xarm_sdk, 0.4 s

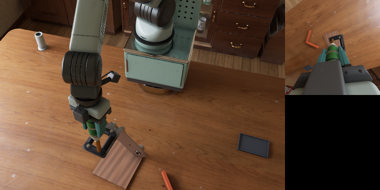R 522 -72 327, 1 0 -100, -27 -96 0, 38. Camera 923 170 1002, -62 -16 -77, -26 96 1
arm.set_servo_cartesian([521.7, -72.0, 327.1, -180.0, -0.7, -15.6])
arm.set_gripper_position(340)

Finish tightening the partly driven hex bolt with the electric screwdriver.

arm.set_servo_cartesian([521.7, -72.1, 323.8, -179.8, -0.8, -15.6])
arm.set_gripper_position(249)
